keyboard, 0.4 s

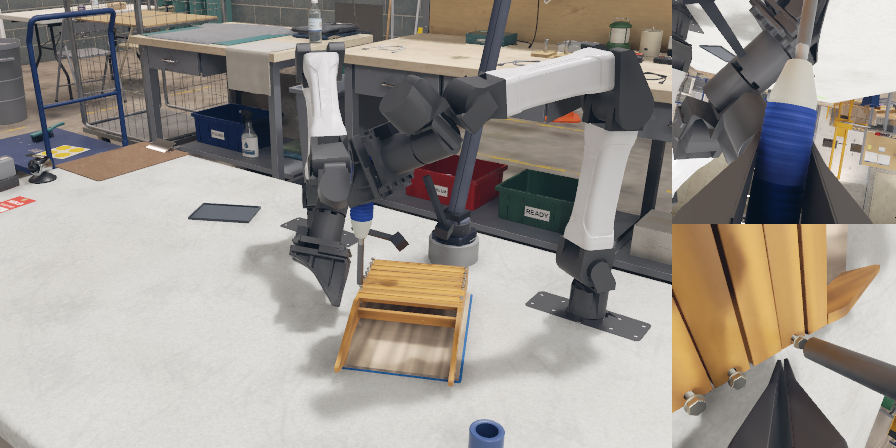R -8 574 1056, -22 77 -60, -11 -63 -77, 3. L 33 391 1048, -70 46 55, -61 1 -79, 37. Camera 618, -1 38 92, 100 2 0

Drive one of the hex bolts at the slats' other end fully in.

L> d1 r1 s1 i1 q1 x10
